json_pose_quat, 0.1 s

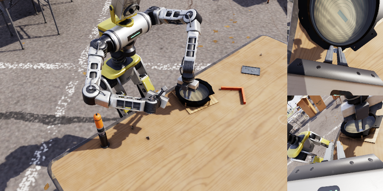R 399 -118 158, -37 83 -42, 92 28 -26, 12. L 472 16 79, 0 -1 -100, 99 13 0, 14. Base. Camera 1128 -946 1188, -53 50 -68, 74 67 -8
{"right": {"position": [0.399, -0.118, 0.158], "rotation": [0.489, -0.554, -0.635, -0.224], "gripper": 0.012}, "left": {"position": [0.472, 0.016, 0.079], "rotation": [0.003, 0.658, 0.753, -0.003], "gripper": 0.014}, "base": [0.000, 0.000, 0.000]}

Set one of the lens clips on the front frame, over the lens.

{"left": {"position": [0.473, 0.016, 0.077], "rotation": [-0.003, 0.658, 0.753, -0.001], "gripper": 0.009}}
